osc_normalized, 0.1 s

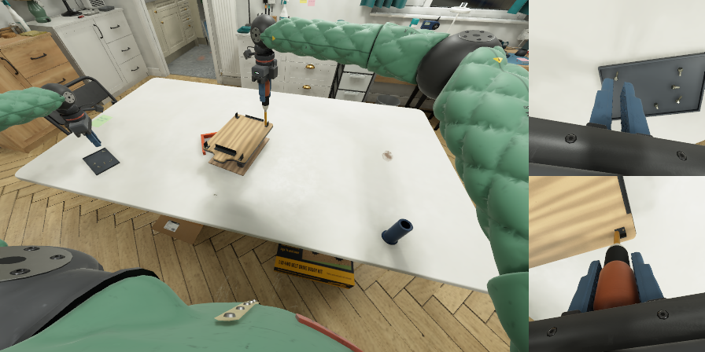R 851 200 227, -1 -2 -100, 97 -26 0, 34. L 594 892 56, -1 0 -100, -73 -69 0, 11. Camera 138 28 601, 63 15 -76, 24 -97 0

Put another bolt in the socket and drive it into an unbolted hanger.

[0.007, 0.007, -0.003, 0.000, 0.000, 0.000, 1.00, 0.000, 0.000, 0.000, 0.000, 0.000, 0.000, 0.81]
